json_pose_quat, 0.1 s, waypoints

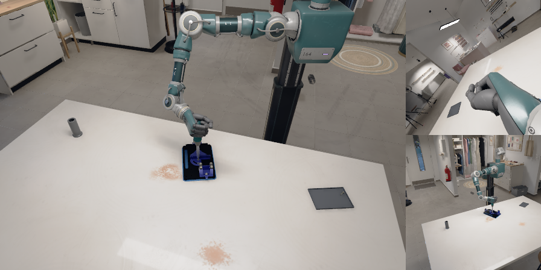R 379 -412 223, 18 97 -18, 98 -19 -3, 0, tips 35 65 102, 21 41 65, 6 37 68, -9 29 68, -20 28 68. Base. Camera 1165 -444 886, -75 -1 -66, -2 100 0
{"arm": {"position": [0.379, -0.412, 0.223], "rotation": [0.416, -0.597, -0.484, -0.486], "gripper": 0.000, "thumb": [0.035, 0.065, 0.102], "index": [0.021, 0.041, 0.065], "middle": [0.006, 0.037, 0.068], "ring": [-0.009, 0.029, 0.068], "little": [-0.020, 0.028, 0.068]}, "base": [0.000, 0.000, 0.000]}

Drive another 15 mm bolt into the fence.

{"arm": {"position": [0.377, -0.409, 0.223], "rotation": [0.419, -0.598, -0.482, -0.485], "thumb": [0.034, 0.067, 0.102], "index": [0.020, 0.046, 0.054], "middle": [0.005, 0.043, 0.055], "ring": [-0.011, 0.043, 0.049], "little": [-0.022, 0.039, 0.047]}, "base": [0.000, 0.001, 0.000]}
